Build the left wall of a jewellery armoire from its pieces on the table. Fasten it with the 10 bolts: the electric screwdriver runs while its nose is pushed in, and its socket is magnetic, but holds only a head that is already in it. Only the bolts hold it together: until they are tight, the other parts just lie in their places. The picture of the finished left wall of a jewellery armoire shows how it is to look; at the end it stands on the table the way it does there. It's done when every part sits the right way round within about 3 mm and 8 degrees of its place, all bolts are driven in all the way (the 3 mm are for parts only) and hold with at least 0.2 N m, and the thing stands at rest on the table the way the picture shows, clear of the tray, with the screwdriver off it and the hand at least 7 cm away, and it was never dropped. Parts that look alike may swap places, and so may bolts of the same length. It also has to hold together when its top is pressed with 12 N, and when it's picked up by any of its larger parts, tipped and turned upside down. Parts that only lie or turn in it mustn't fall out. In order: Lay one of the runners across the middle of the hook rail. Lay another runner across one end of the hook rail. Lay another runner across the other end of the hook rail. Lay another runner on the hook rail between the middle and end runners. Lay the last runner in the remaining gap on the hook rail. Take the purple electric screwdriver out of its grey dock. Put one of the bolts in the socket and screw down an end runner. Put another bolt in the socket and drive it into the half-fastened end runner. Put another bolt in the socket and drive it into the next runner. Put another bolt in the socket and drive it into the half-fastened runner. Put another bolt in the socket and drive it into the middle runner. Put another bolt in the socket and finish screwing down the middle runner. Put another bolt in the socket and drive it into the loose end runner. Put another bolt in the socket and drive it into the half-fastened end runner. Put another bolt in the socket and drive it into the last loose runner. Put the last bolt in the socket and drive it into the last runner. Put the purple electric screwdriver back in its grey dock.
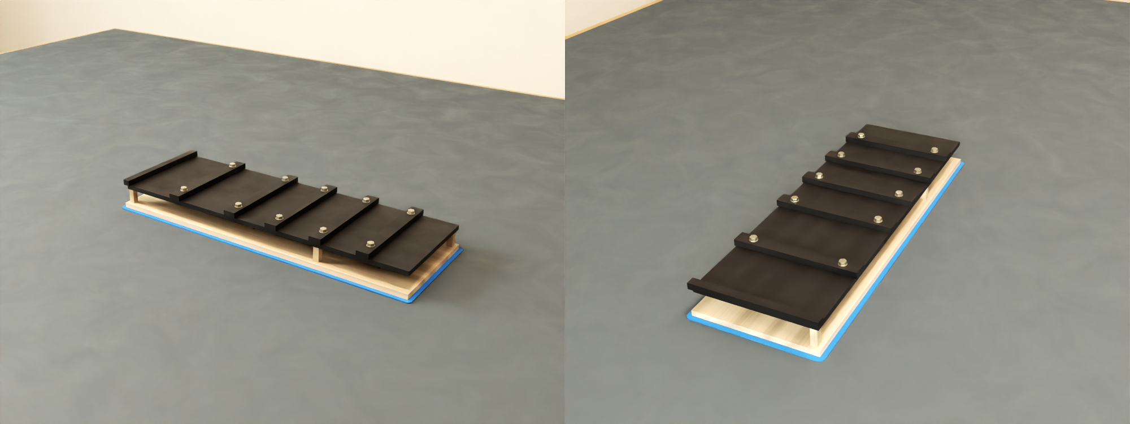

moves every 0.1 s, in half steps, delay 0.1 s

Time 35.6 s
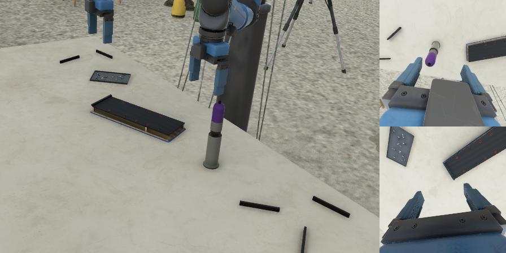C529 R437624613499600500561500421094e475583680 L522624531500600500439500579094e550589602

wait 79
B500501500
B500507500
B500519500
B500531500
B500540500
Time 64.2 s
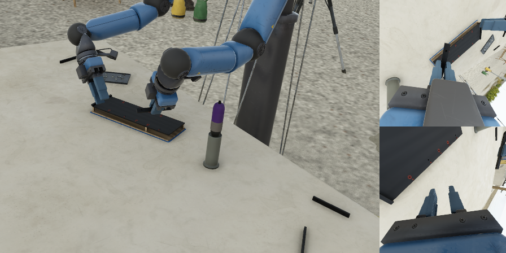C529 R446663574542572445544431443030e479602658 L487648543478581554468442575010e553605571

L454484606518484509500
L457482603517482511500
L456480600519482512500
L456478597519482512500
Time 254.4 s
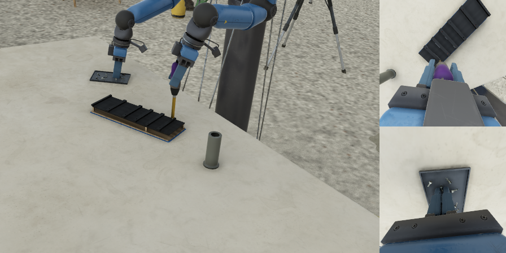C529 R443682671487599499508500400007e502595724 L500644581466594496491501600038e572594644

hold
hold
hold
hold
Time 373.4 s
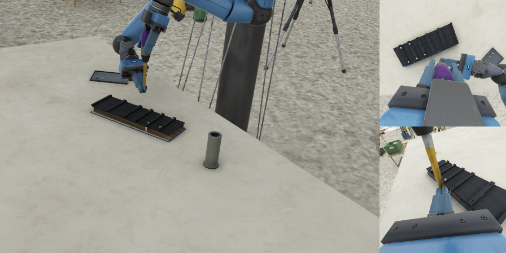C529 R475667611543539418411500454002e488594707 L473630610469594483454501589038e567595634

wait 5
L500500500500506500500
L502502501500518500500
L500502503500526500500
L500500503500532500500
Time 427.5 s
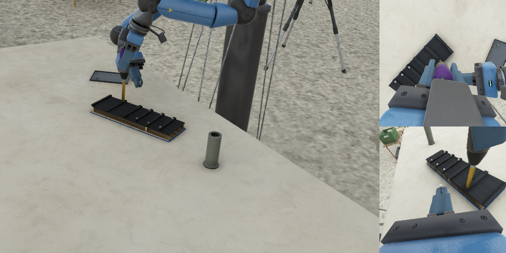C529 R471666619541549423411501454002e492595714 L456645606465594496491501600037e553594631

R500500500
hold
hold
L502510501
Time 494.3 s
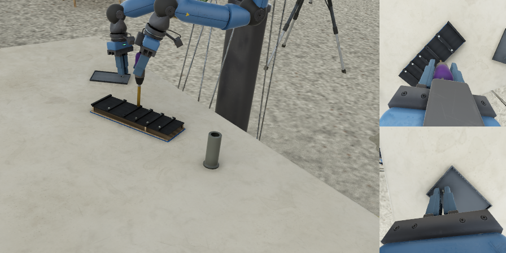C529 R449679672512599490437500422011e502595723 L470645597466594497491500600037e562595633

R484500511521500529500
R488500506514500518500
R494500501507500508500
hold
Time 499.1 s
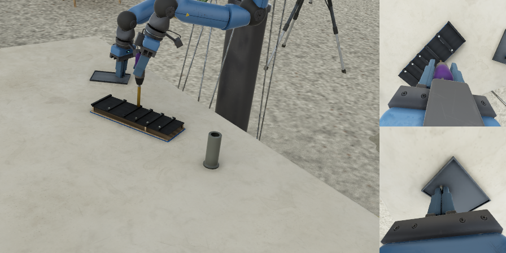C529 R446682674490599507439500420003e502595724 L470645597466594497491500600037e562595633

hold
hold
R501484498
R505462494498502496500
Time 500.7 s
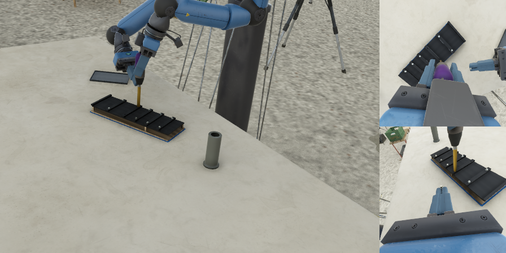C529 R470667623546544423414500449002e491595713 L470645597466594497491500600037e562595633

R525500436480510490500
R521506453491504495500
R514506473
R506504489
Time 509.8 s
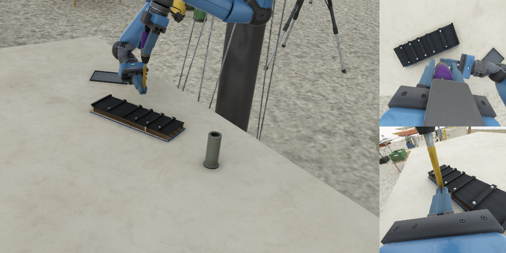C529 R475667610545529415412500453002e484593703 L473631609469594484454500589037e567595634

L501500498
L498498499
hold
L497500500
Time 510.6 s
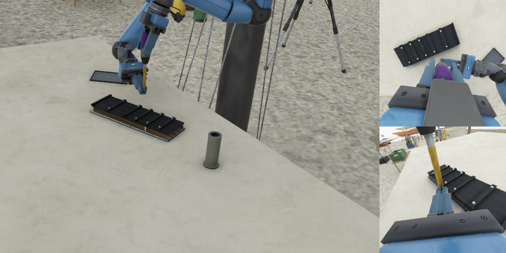C529 R475667610544529415412500453002e484593703 L473631608470594484454500589037e567595634

L502500501
L500500503
hold
hold
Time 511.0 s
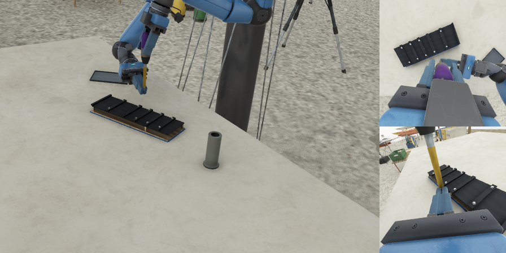C529 R475667610544529415412500453002e484593703 L473631608470594484454501589037e567595634

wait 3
R500498500498500499500
hold
L500498500500502500500
L499500502500512500500
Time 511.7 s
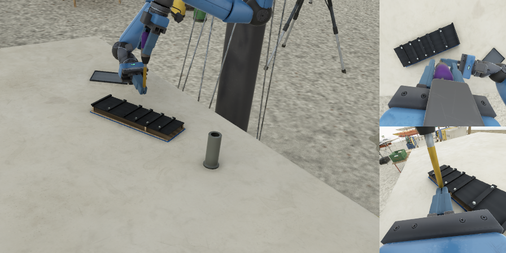C529 R475667610545529415412500453002e484592702 L473631608470594484454501589037e567595634

L499500502500524500500
L499500504500532500500
L499500504499534502500
L499498504502536501500
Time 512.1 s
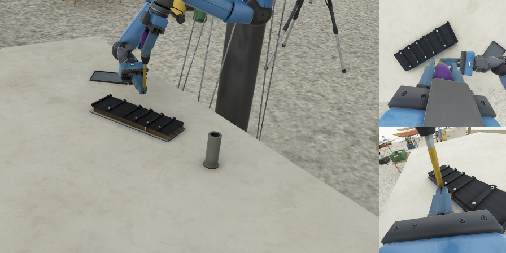C529 R475667610545529415412500453002e484592702 L473631609468594488469501595037e567595635

R502498501 L499498504502538501500
L499498504500538500500
L500498503500536500500
L500498503502536501500
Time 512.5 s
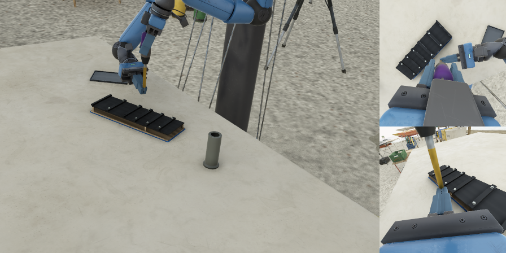C529 R475667610545529415412500453001e484592703 L473631610466594498497501600037e567595635

L500498503500534500500
L500498503500512500500
L500500500500490500500
L500500500499488502500
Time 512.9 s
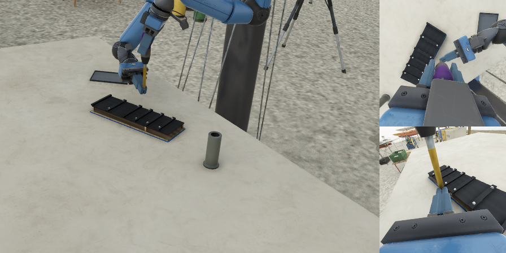C529 R475667610545529415412500453001e484592703 L473631610466594505517500599037e565595634

hold
hold
L500498500
hold
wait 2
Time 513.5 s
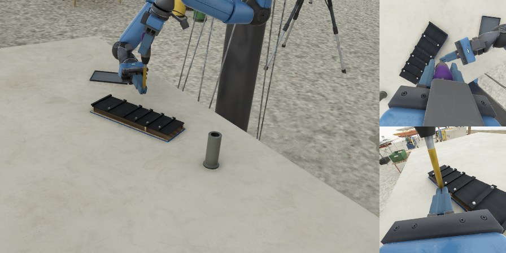C529 R475667610545529415412500453002e484592703 L473631610466594503512501599037e566595635

hold
R500500500500500500514
R500500500500500500510
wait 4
R498498506
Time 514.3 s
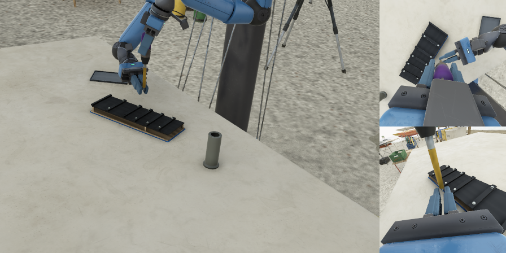C529 R475667610545529415412500453012e484592702 L473631610466594503512501599037e566595635

R490492523
R483480542500500500518
R487456556
R495438562 L500498500
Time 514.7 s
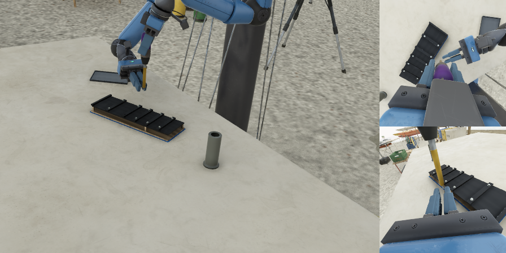C529 R473665614544529415411500454012e486594707 L473631610466594503512501599037e566595635

R503426561 L492500481500494500500
R509422557 L482502458500490500500
R510434546 L470506431500484500500
R508454529 L463510411500480500500
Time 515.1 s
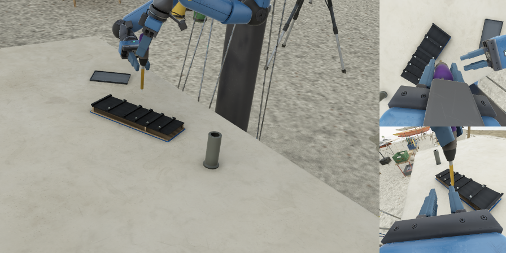C529 R473650628544529415411500454030e501595722 L471632606466594502508501600037e563595634

R505474514 L463514408500480500500
L465518417500482500500
L472518438500488500500
L482514458
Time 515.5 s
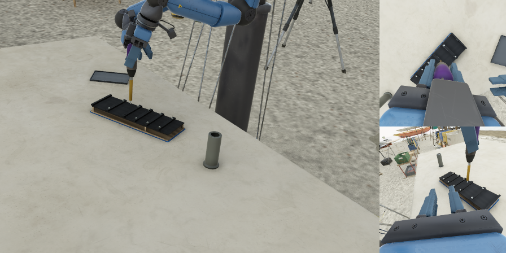C529 R474644632544529415411500454030e506594726 L463635587466594498494500600037e552594627

L492508478497498500500
hold
hold
hold
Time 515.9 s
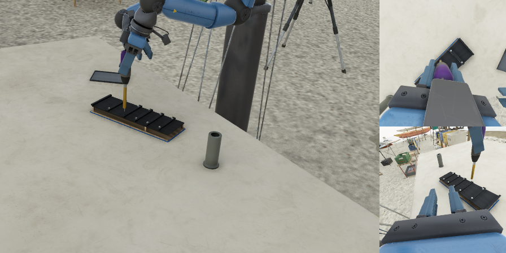C529 R474644632544529415411500454030e506594726 L460638581466594496491501600037e548593624

hold
hold
hold
hold
hold
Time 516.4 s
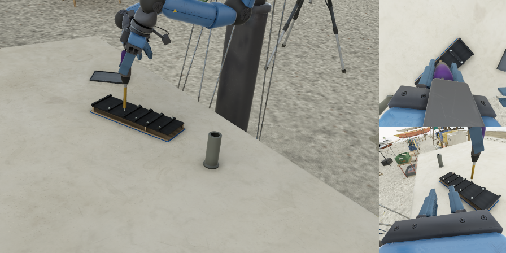C529 R474644632544529415411500454030e506594726 L460638581466594496491501600037e548593624

hold
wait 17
L502502501
L502506501
L502510501
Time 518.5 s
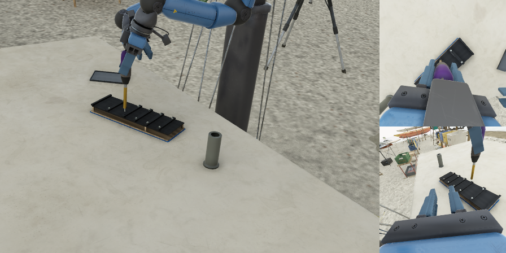C529 R474644632544529415411500454030e506594726 L460638581466594496491501600037e548593624

L502510501
L502508501
L500504500
L500502500
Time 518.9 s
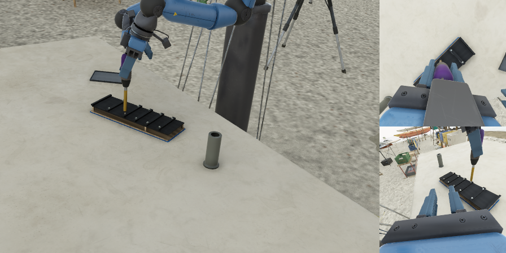C529 R474644632544529415411500454030e506594726 L460641581466594496491501600037e549593625

L502500501
L502500501
L500500503
L502500501
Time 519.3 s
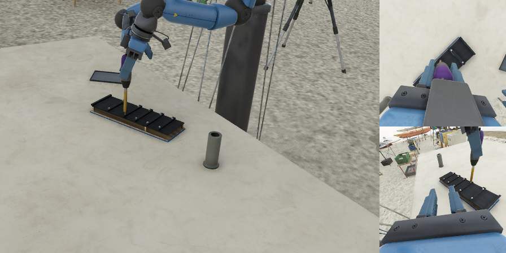C529 R474644632544529415411500454030e506594726 L460642581466594496491501600037e549593625

L503500502
L503502502
L500502503
hold
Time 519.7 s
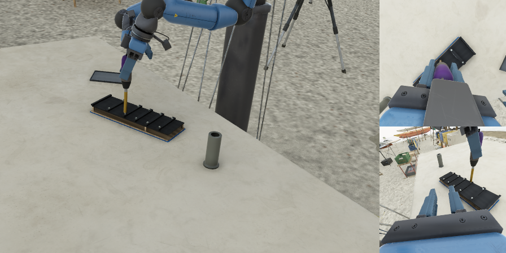C529 R474644632544529415411500454030e506594726 L461642581465594496491501600037e549593625

L502500501
L502500501503500500500
L500500500
L500500500
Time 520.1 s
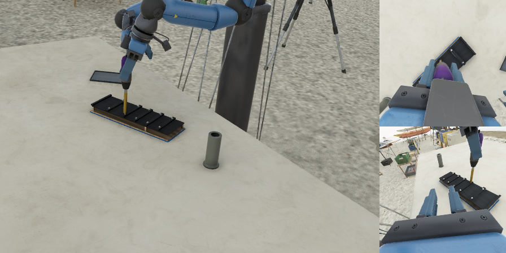C529 R474644632544529415411500454030e506594726 L460643581465594496491501600037e549593625

hold
L502500501
hold
hold
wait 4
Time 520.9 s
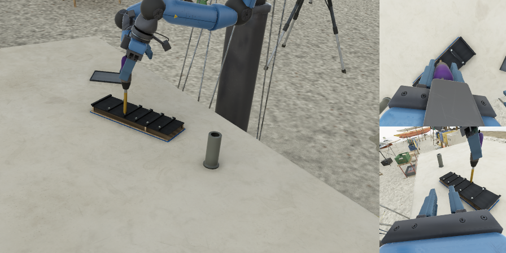C529 R474644632544529415411500454030e506594726 L460643581465594496491501600037e549593625

L500502500
L500504500
L502506501
L503508502
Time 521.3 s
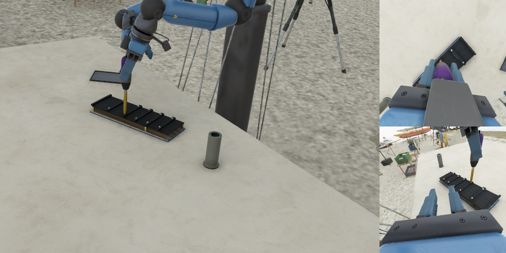C529 R474644632544529415411500454030e506594726 L460643581465594496491501600037e549593625

L500510503
L499512504
L499512502
L498514499
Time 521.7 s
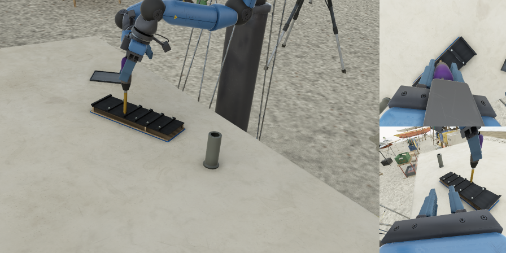C529 R474644632544529415411500454030e506594726 L460644581465594495491502600037e549593625

L500514500
L502516501
hold
L502518501
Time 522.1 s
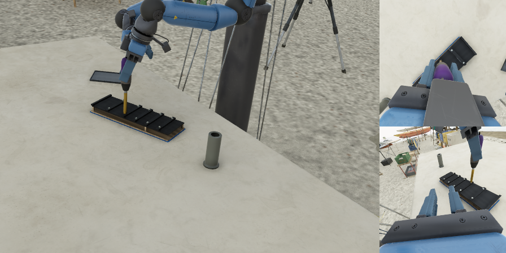C529 R474643632544529415411500454030e506594726 L460644581465594496491501600037e549593625

hold
hold
hold
hold
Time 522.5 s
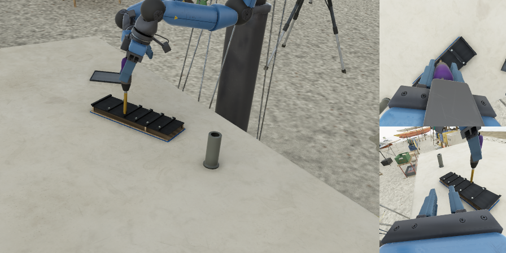C529 R474643632544529415411500454030e506594726 L461644581465594496491501600037e549593625

hold
hold
hold
hold
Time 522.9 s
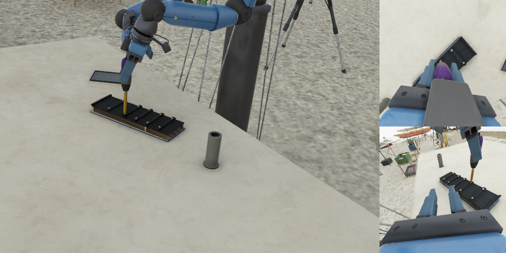C529 R474643632544529415411500454030e506594726 L460644581465594496491501600037e549593625

hold
hold
hold
hold
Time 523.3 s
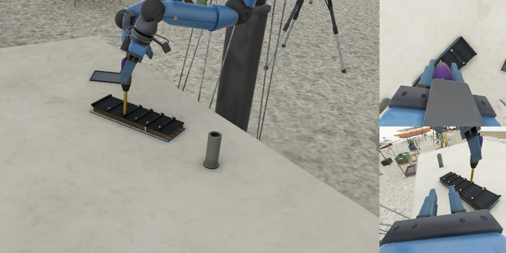C529 R474643632544529415411500454030e506594726 L460644581465594496491501600037e549593625

hold
hold
hold
hold
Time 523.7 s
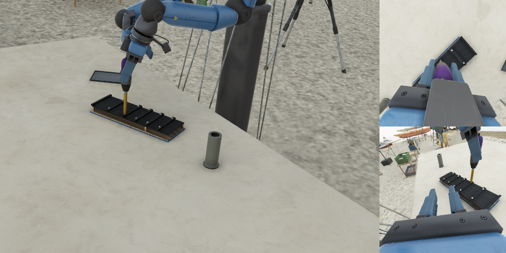C529 R474643632544529415411500454030e506594726 L460645581465594496491501600037e549593625

hold
hold
hold
hold
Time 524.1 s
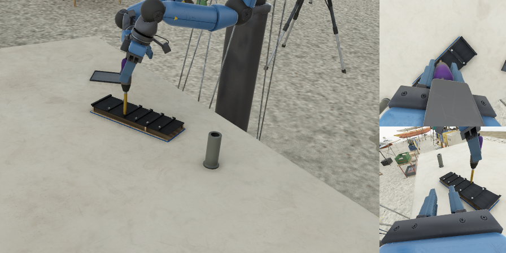C529 R474643632544529415411500454030e506594726 L460645581465594496491501600037e549593625

hold
hold
hold
hold
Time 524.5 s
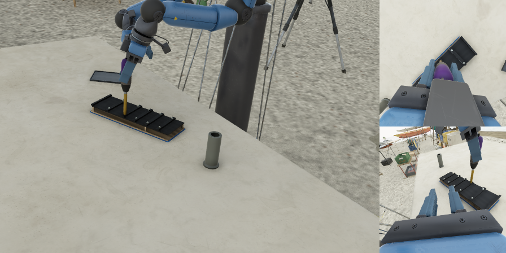C529 R474643632544529415411500454030e506594726 L460645581465594496491501600037e549593625

hold
hold
hold
hold
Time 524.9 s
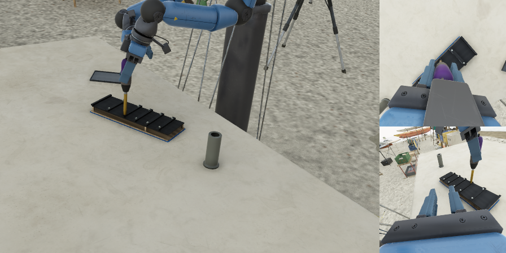C529 R474643632544529415411500454030e506594726 L460645581465594496491501600037e549593625

hold
hold
hold
hold
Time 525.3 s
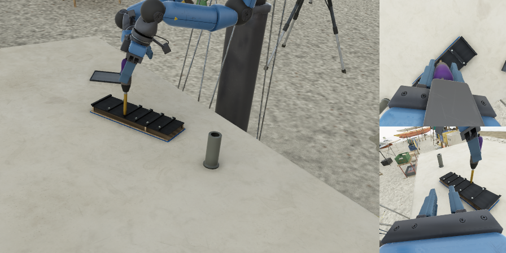C529 R474643632544529415411500454030e506594726 L460645581465594496491501600037e549593625

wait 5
L502512501
L502514501
L502516501
hold
hold
L500500503
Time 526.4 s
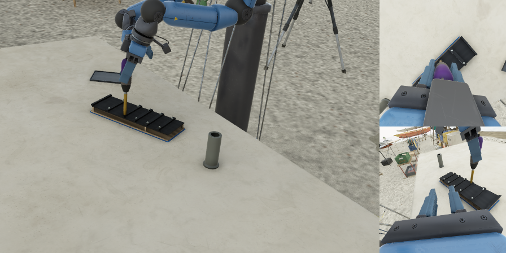C529 R474643632544529415411500454030e506594726 L461645581465594496491501600037e549593625

L502468504
L502452504
L502464504
hold
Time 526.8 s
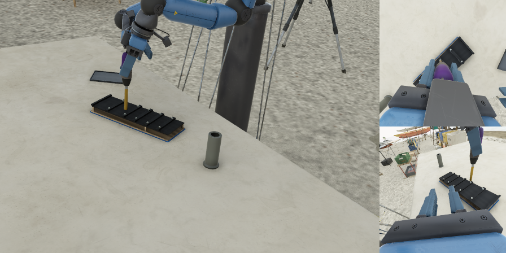C529 R474644632544529415411500454030e506594726 L461639581466594497491500600037e549594625

hold
hold
hold
hold
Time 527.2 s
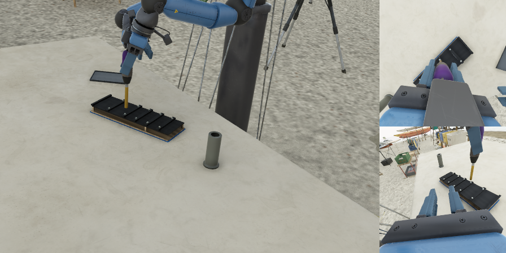C529 R474643632544529415411500454030e506594726 L461638582466594497491500600037e549593625

hold
hold
hold
hold
